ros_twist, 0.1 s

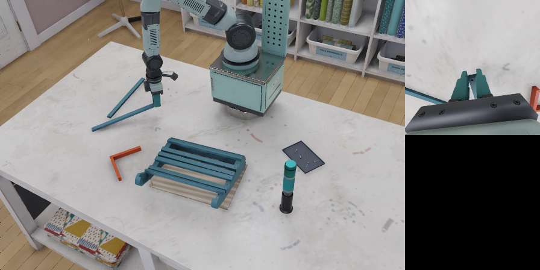R 225 -334 67, 5 -4 -100, 66 75 0, 19. Camera 1338 677 1272, -59 -41 -69, -51 85 -7

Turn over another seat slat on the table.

twist: {linear: {x: -0.007, y: 0.009, z: 0.241}, angular: {x: -0.23, y: -0.25, z: -0.01}}
gripper: {position: 0.016}
